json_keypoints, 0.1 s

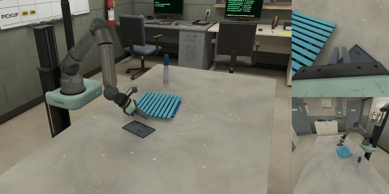R 609 -101 56, 61 44 -66, 58 -81 0, 11. Base. Camera 1154 -1168 725, -41 81 -42, 90 44 -2
{"arm": {"points": [536.1, -153.8, 135.8, 599.9, -88.8, 56.1, 618.0, -114.0, 56.1]}, "base": [0.0, 0.0, 0.000]}

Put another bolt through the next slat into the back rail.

{"arm": {"points": [525.9, -175.3, 115.6, 600.7, -111.4, 45.1, 616.9, -137.8, 45.3]}, "base": [0.0, -0.1, 0.000]}
